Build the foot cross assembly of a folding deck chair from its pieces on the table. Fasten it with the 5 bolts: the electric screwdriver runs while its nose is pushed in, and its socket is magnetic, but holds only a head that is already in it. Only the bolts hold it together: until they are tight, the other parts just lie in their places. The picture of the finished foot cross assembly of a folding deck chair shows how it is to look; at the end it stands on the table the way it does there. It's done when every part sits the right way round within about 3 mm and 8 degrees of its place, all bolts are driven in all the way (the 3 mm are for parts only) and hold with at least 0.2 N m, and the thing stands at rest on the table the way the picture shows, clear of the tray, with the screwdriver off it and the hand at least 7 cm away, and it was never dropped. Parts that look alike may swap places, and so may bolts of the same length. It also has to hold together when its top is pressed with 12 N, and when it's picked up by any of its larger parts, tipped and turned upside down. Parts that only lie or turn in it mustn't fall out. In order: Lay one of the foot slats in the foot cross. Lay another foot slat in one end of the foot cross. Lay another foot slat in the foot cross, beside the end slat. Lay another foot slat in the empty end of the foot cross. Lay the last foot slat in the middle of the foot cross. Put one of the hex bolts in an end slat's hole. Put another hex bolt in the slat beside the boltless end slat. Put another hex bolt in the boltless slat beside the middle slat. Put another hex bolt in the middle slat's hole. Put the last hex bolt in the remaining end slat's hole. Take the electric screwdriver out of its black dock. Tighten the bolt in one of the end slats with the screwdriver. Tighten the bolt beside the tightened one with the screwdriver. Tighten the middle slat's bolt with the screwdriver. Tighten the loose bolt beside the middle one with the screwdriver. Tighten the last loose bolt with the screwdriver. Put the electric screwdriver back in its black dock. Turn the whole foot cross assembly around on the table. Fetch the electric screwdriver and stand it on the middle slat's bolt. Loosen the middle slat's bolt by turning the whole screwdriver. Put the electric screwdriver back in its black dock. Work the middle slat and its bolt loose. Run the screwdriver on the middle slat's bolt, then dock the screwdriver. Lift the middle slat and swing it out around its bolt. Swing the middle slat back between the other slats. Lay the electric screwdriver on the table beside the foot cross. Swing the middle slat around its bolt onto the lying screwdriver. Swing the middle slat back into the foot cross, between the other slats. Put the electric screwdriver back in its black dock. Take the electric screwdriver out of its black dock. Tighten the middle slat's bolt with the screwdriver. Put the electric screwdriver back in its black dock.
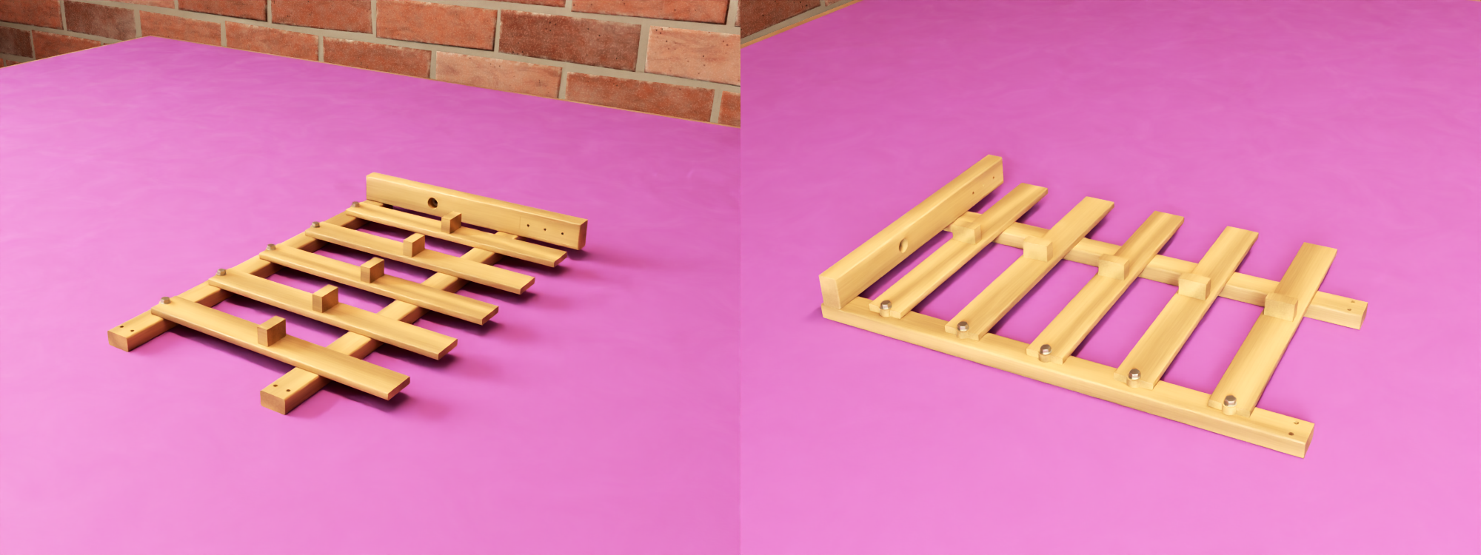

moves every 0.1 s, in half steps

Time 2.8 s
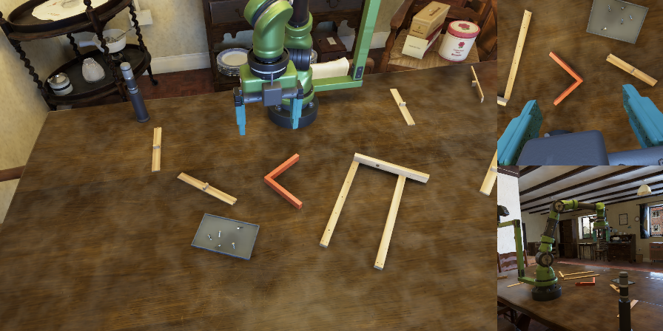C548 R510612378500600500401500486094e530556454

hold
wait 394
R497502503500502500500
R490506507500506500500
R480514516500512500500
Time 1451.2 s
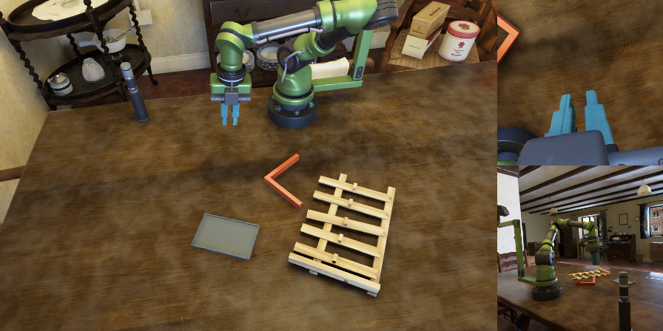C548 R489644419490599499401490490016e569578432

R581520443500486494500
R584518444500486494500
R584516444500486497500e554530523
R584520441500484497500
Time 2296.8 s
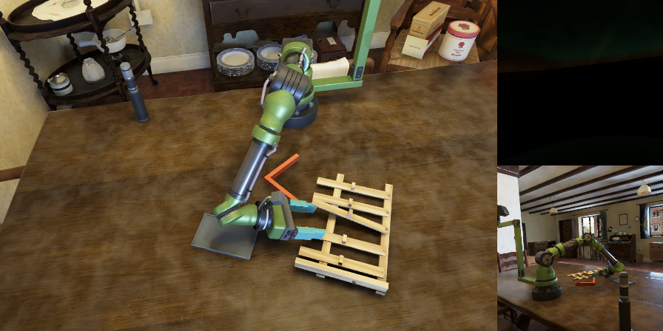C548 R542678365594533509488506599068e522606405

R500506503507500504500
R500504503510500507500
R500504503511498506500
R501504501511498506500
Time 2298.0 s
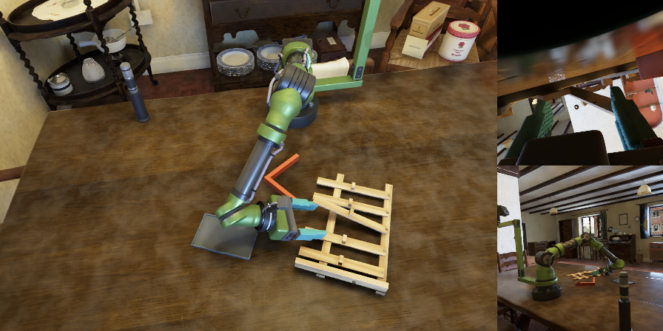C548 R542676365591538515487491599068e525606405

hold
hold
hold
hold
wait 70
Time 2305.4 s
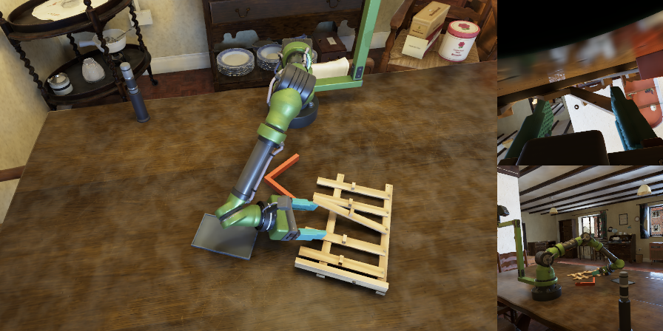C548 R542676365591538515487491599068e525606405

hold
hold
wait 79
R501506501506500503500
R501504501510498505500
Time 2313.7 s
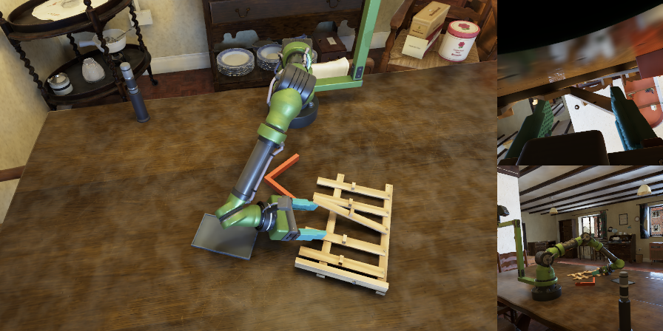C548 R542676364591539516487489599068e526606405

R501504501510498505500
R501504501510500505500
R503504503510500505500
R503504503510500505500
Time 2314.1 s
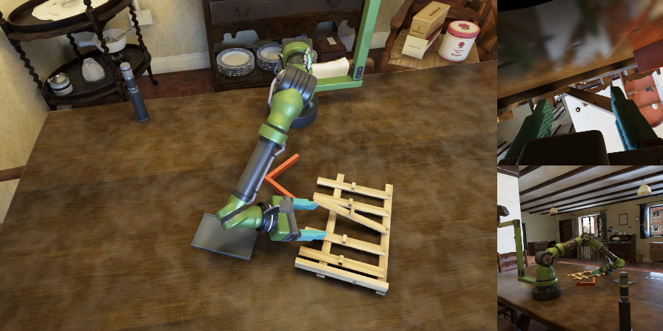C548 R542676364590540518487484598068e526606404

R503504503510500505500
R501504501510498505500
R501504501510498505500
R501504501510500505500
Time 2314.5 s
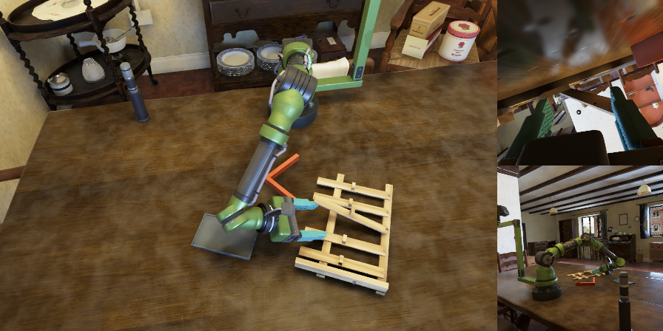C548 R542675364589541521486480597068e526606404

R501506501510500505500
R500506503510500505500
R500506503
hold
hold
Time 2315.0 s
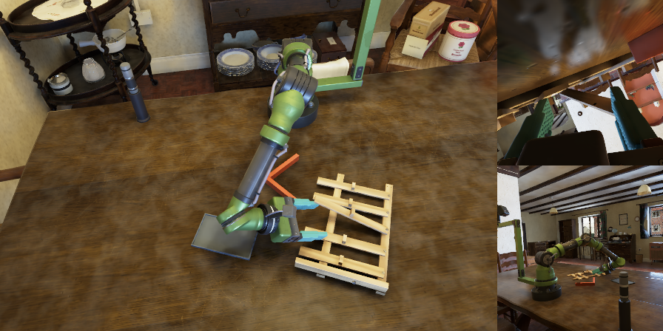C548 R542675364588541522486477596068e526607404

hold
hold
hold
hold
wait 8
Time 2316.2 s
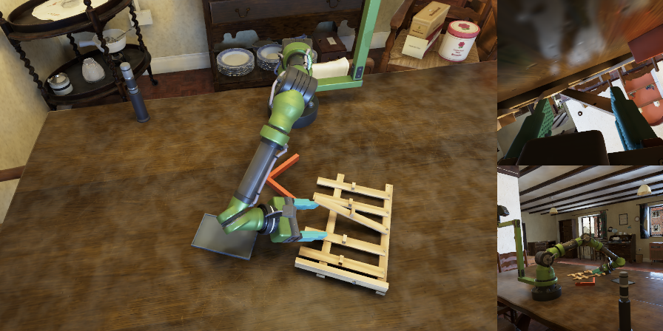C548 R542675364588541522487477596068e526607404

hold
hold
hold
hold
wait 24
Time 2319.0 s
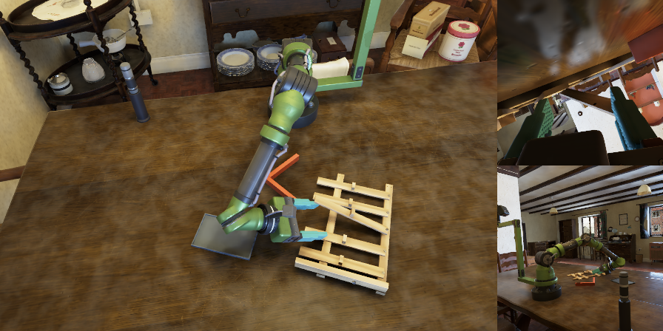C548 R542675364588541522487477596068e527607404

hold
hold
hold
hold
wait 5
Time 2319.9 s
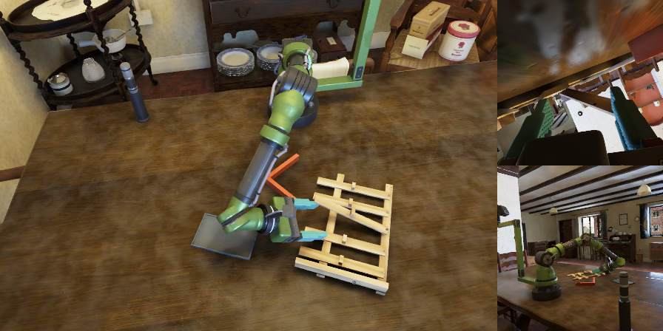C548 R542675364588541522487477596068e527607404

hold
hold
hold
hold
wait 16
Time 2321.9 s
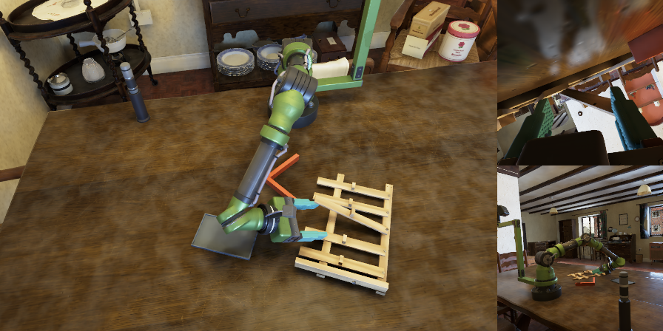C548 R542675364588541522487477596068e527607404

hold
hold
hold
hold
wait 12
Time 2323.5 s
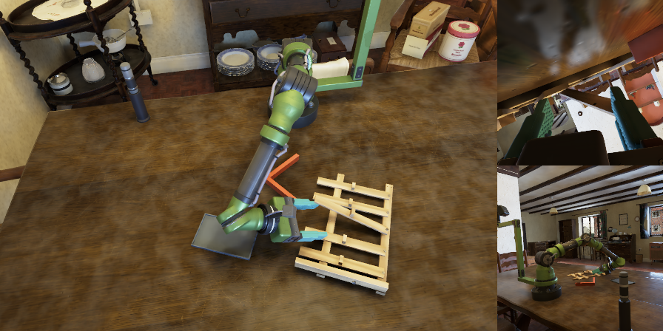C548 R542675364588541522487477596068e526607404

hold
hold
hold
hold
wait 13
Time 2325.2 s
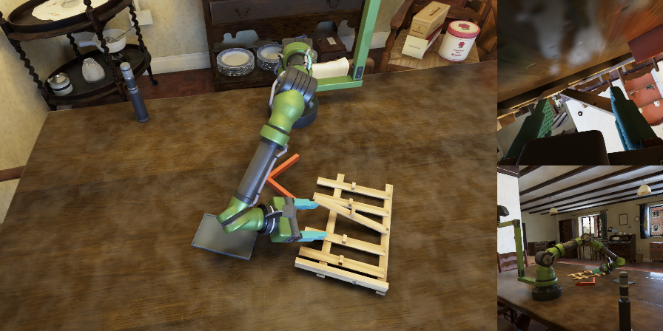C548 R542675364588541522487477596068e527607404

hold
hold
hold
hold
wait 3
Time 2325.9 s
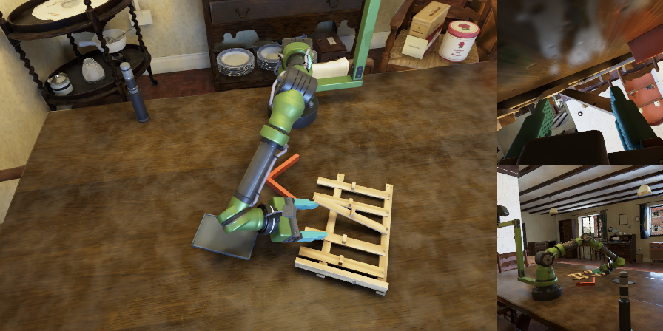C548 R542675364588541522487477596068e527607404

hold
hold
hold
hold
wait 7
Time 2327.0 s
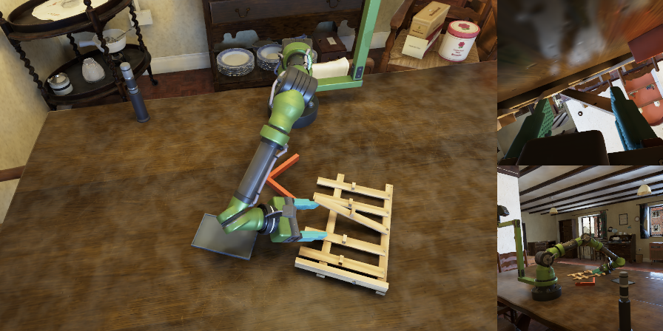C548 R542675364588541522487477596068e527607404

hold
hold
hold
hold
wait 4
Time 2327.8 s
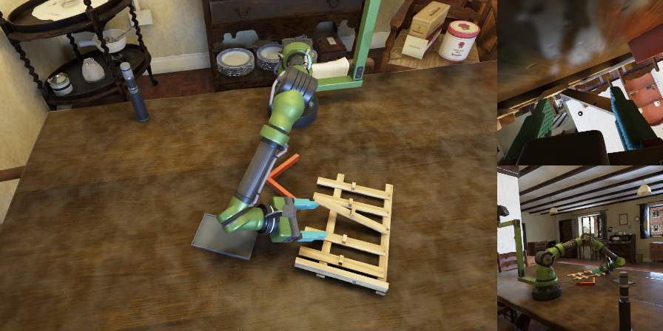C548 R542675364588541522487477596068e527607404

hold
hold
hold
hold
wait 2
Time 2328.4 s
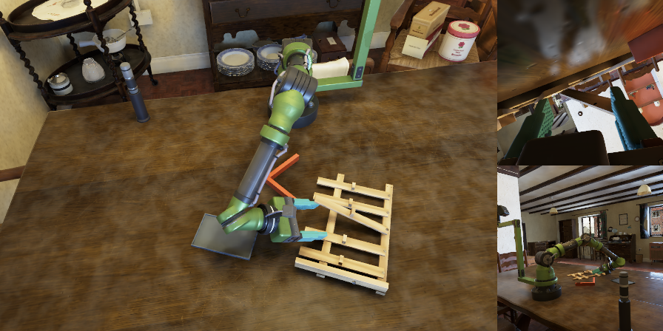C548 R542675364588541522487477596068e527607404

hold
hold
hold
hold
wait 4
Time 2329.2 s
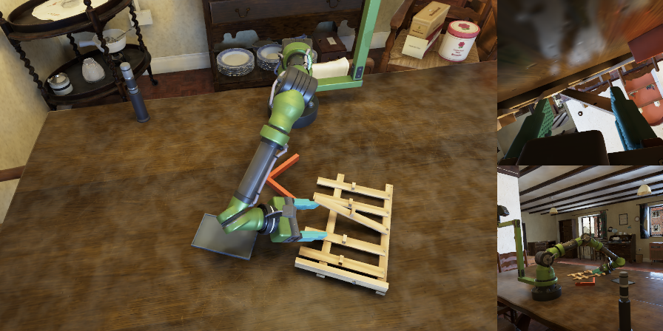C548 R542675364588541522487477596068e527607404

hold
hold
hold
hold
R500508503501500501500
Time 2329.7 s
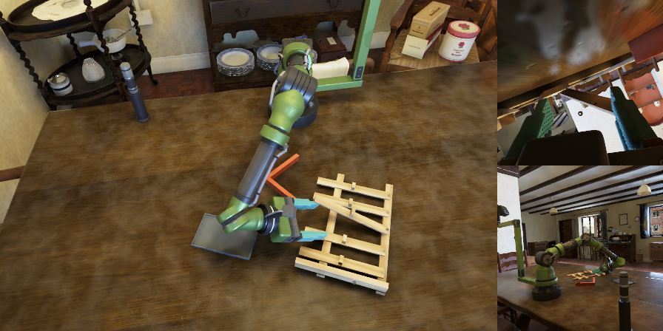C548 R542675364588541522487477596068e527607404

R501508504499500501500
R500510506496500501500
R500510506494500500500e510500499
R500510506494500500500
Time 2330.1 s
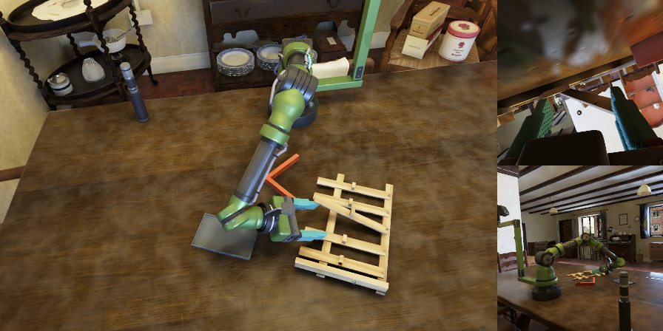C548 R542676364589541520487481597068e527606404

R500510506494500500500
R501510504494500500500
R501510504494500500500
R501510504494500500500
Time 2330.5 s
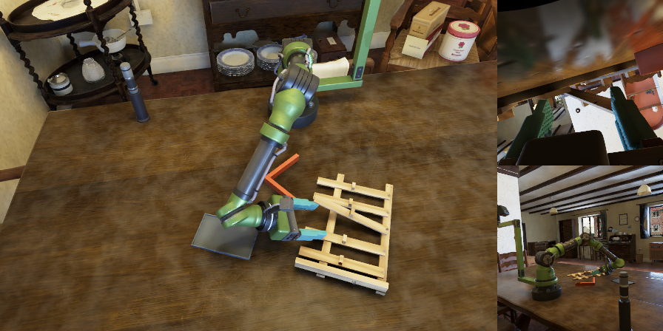C548 R542676364590541517487487598068e527606404

R501510504494500500500
R501510504494500500500
hold
hold
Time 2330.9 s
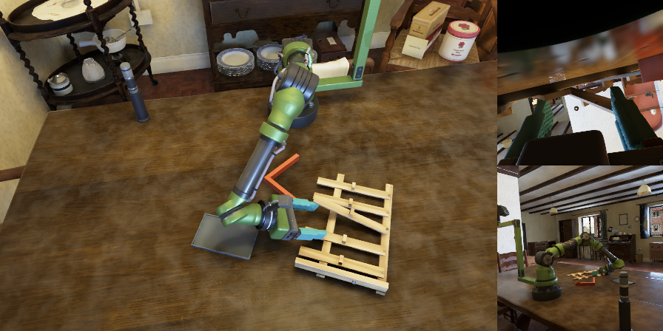C548 R542677365591540514488494599068e527605405

hold
hold
hold
hold
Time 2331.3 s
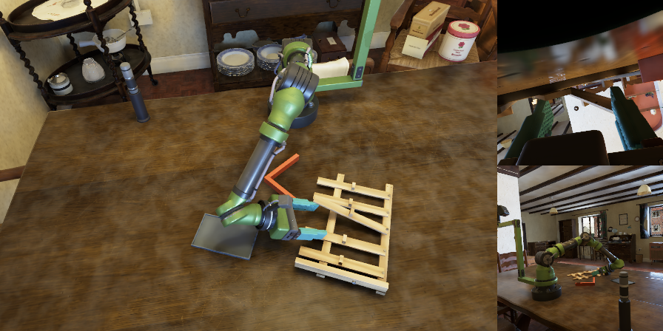C548 R542677365591540514487494599068e527605405

hold
hold
hold
hold
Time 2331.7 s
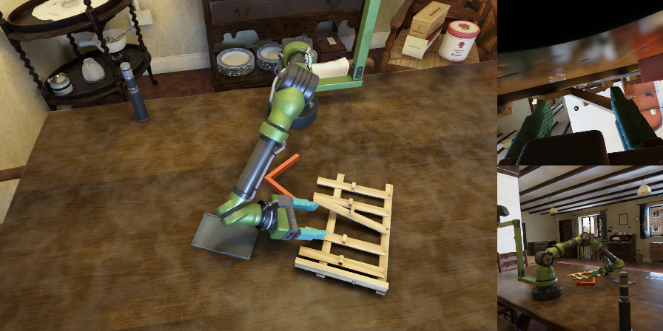C548 R542677365591540514487494599068e527605405

hold
hold
hold
hold
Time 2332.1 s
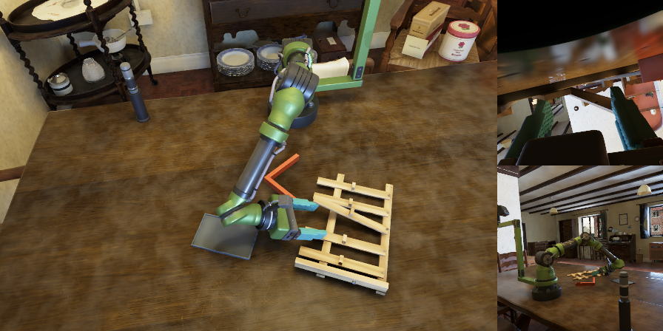C548 R542677365591540514487494599068e527605405

hold
hold
hold
hold
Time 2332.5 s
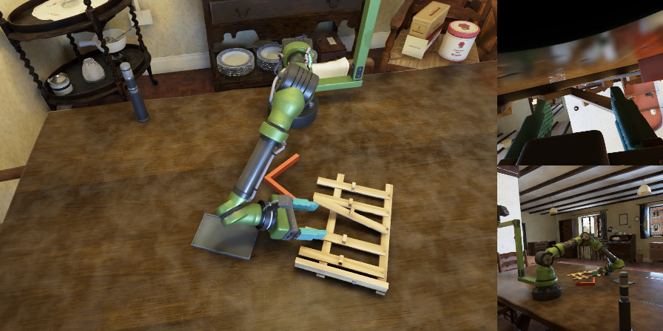C548 R542677365591540514487494599068e527605405

hold
hold
hold
hold
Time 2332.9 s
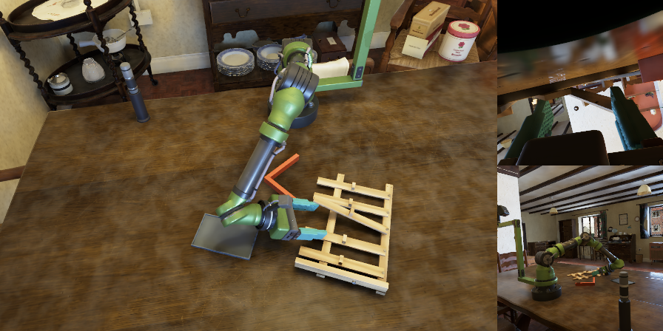C548 R542677365591540514487494599068e527605405

hold
hold
hold
hold
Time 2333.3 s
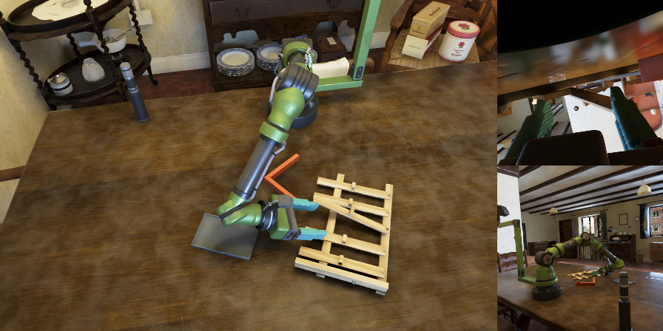C548 R542677365591540514487494599068e527605405

hold
hold
hold
hold
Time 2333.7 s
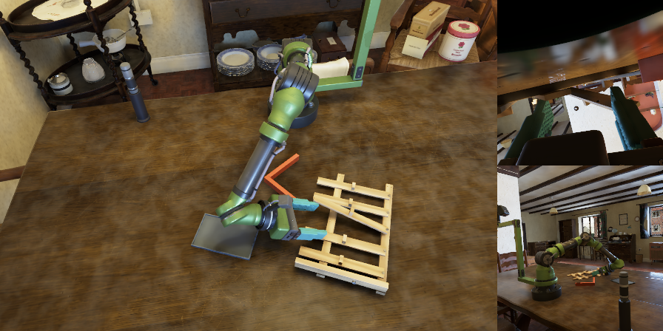C548 R542677365591540514487494599068e527605405

hold
hold
hold
hold
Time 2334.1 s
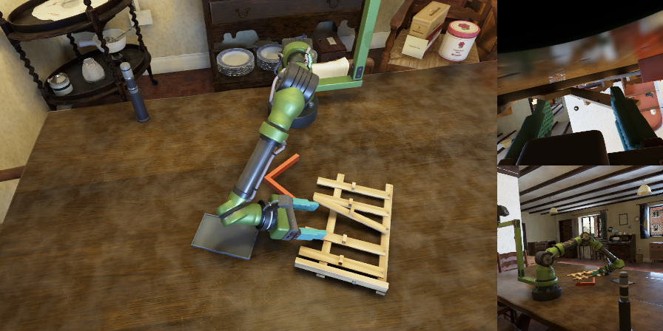C548 R542677365591540514487494599068e527605405

hold
hold
hold
hold
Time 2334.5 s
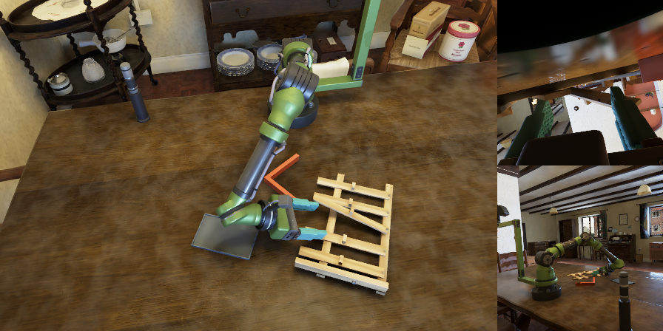C548 R542677365591540514487494599068e527605405

hold
hold
hold
hold
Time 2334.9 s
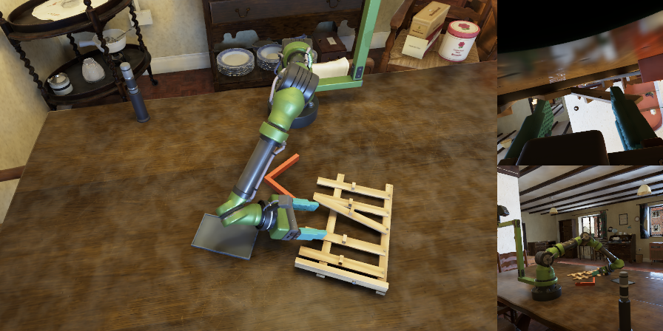C548 R542677365591540514487493599068e527605405

hold
hold
hold
hold
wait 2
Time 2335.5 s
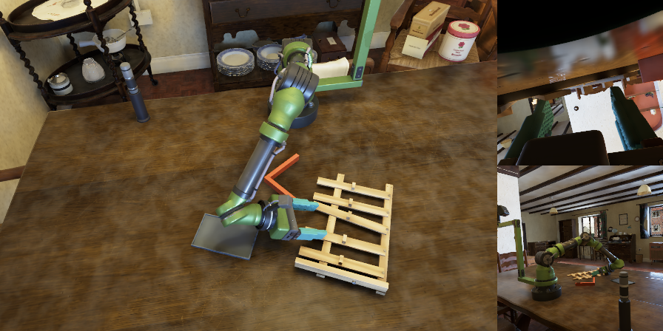C548 R542677365591540514487493599068e527605405

hold
hold
hold
hold
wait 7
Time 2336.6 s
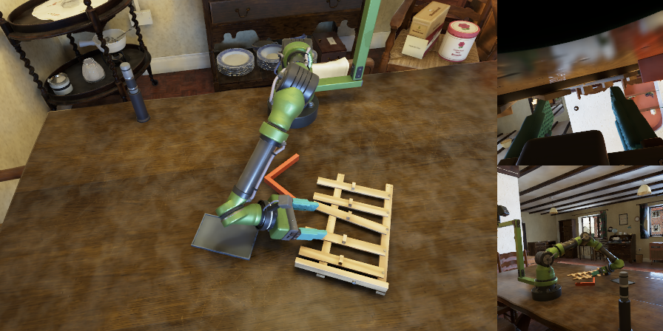C548 R542677365591540514487493599068e527605405

hold
hold
hold
hold
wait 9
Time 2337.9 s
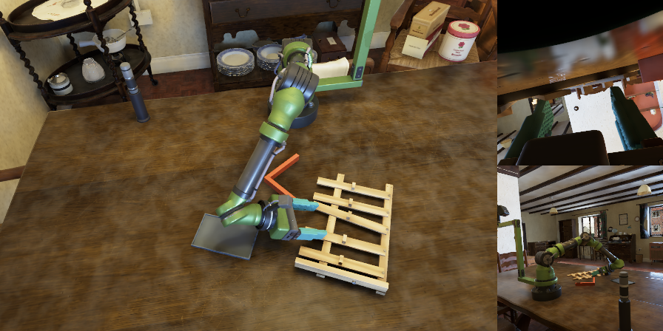C548 R542677365591540514487493599068e527605405

hold
hold
hold
hold
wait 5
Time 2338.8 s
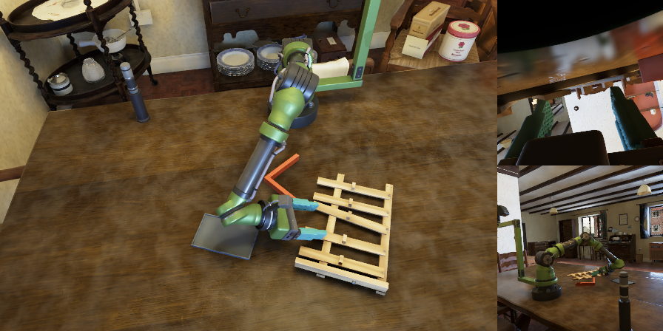C548 R542677365591540514487493599068e527605405

hold
hold
hold
hold
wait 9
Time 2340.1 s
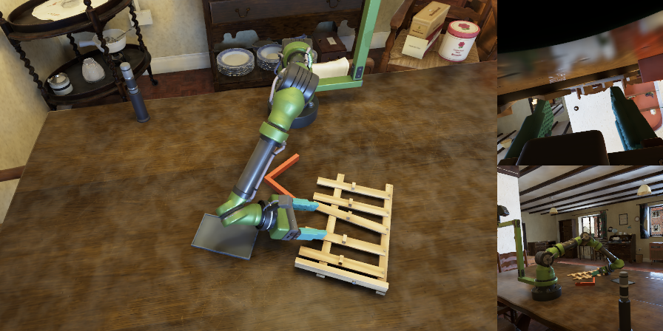C548 R542677365591540514487493599068e527605405

hold
hold
hold
hold
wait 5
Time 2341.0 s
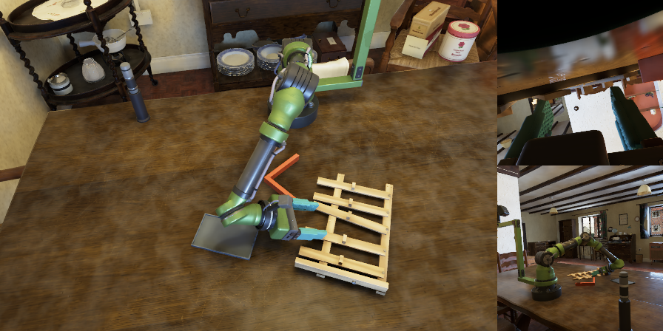C548 R542677365591540514487493599068e527605405

hold
hold
hold
hold
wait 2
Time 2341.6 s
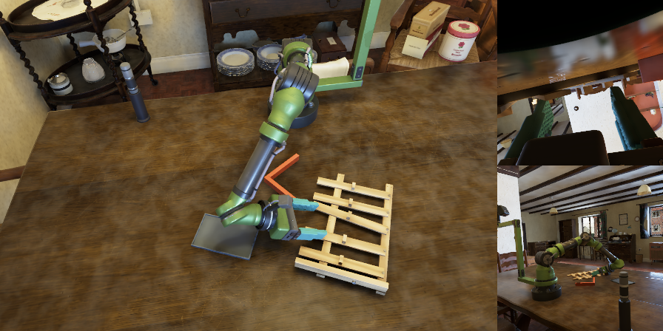C548 R542677365591540514487493599068e527605405

hold
hold
hold
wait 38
R500502503
